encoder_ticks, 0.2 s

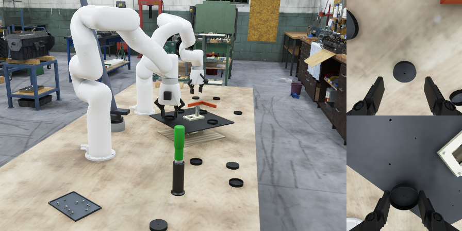R joints 55 -12 -6 148 -2 44 -40, 298 -58 124, 0 0 -100, 100 0 0, 51. L joints -18 26 -43 121 27 43 -118, 312 757 58, 0 0 -100, -64 -77 0, 71. Camera 630 -1581 596, -19 94 -29, 98 21 2
2668,1916,1983,3732,2029,2543,1594,51,1846,2349,1559,3427,2353,2532,703,71

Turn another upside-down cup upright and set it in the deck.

2668,1916,1983,3732,2029,2543,1594,42,1844,2349,1561,3431,2357,2525,701,71
